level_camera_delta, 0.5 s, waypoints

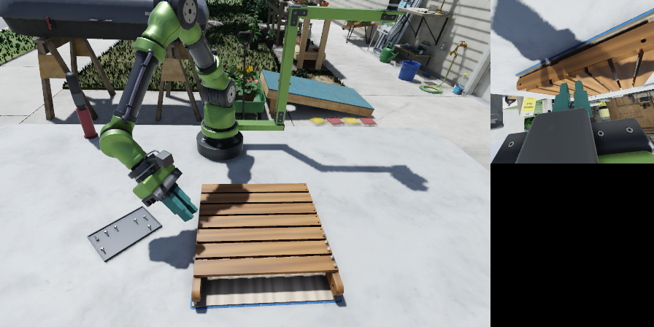R -108 462 424, 65 73 -21, 31 0 95, 11. Camera 551, 3 60 80, 100 -5 0

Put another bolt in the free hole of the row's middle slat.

R380527533479557467500
